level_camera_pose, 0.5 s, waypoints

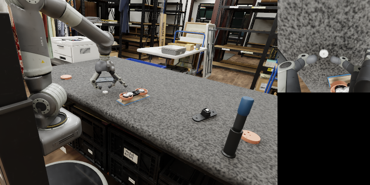R -181 395 952, -1 100 0, 88 1 48, 38, tips 0 -32 158, 30 125 157, 0 30 160, -30 125 157. Base. Camera 427, 3 40 92, 100 -7 0
R455599488499600500588501548038t500500500i500500500m500500500r500500500 B500500500

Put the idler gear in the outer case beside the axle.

R455606488499600500588501548038i500499500r500499500
